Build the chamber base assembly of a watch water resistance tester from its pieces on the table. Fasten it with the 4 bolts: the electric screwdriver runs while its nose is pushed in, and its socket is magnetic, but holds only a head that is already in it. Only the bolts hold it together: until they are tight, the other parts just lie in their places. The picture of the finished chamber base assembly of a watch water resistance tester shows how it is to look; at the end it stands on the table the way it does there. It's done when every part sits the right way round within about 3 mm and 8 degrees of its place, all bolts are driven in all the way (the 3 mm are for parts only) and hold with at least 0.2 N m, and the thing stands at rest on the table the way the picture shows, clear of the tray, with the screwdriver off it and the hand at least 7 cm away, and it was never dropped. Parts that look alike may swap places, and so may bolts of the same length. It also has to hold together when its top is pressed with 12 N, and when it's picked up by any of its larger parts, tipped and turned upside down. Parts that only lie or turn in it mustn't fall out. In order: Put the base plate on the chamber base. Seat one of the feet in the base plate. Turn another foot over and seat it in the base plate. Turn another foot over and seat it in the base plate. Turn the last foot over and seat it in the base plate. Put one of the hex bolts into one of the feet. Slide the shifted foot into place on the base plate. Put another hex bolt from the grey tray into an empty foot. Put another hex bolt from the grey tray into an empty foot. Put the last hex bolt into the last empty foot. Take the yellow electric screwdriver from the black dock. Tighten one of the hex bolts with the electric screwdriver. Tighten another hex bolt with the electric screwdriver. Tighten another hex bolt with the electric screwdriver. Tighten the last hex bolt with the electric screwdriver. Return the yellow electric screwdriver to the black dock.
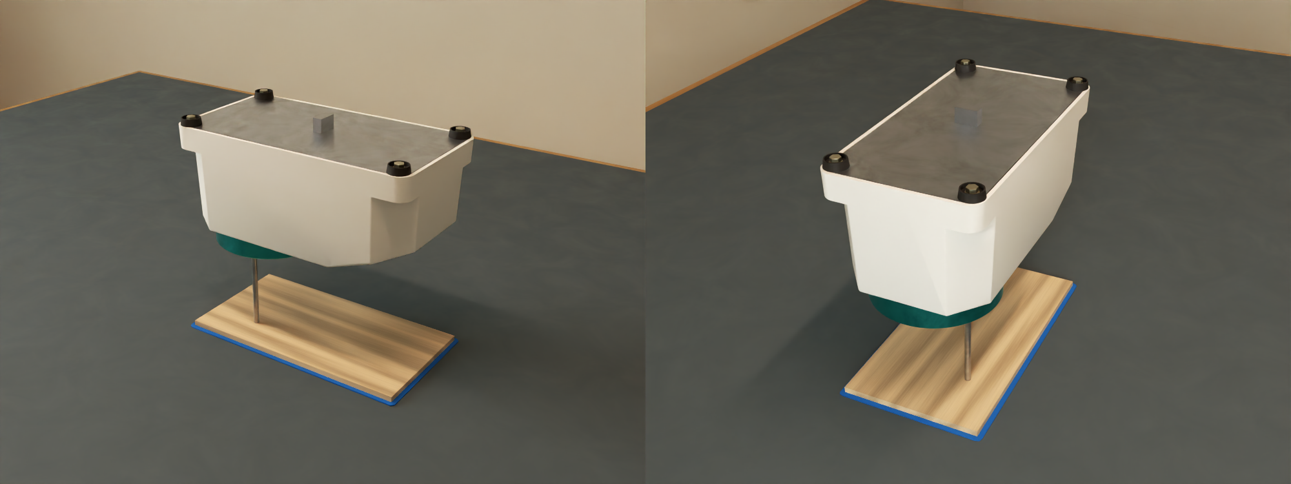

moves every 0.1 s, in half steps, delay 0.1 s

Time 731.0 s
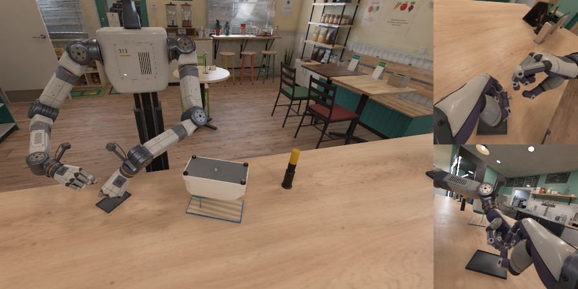C533 R387646406570571504563441449012t517528607i517566608m506543574r490540566l479539560e301607483 L391653407432562540527470592000t518459605i519445607m507456564r490457557l478459552e476610480

L495496505508498513500
hold
hold
hold
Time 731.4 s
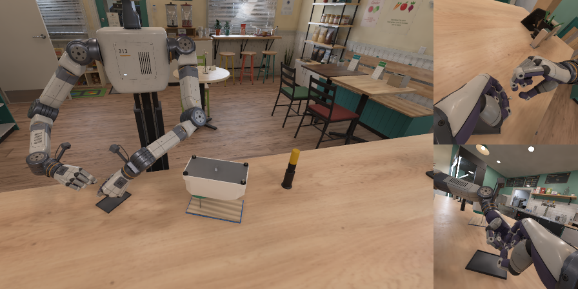C533 R387645406570571504563441449012t517528607i517566608m506543574r490540566l479539560e301607483 L390652408428556541527469591000t518459605i519445607m507456564r490458557l478459552e476610480

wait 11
R502502500498500500500
R504504501496500499500
R508510501491500497500
R512514500489498498500
R514516500489498498500
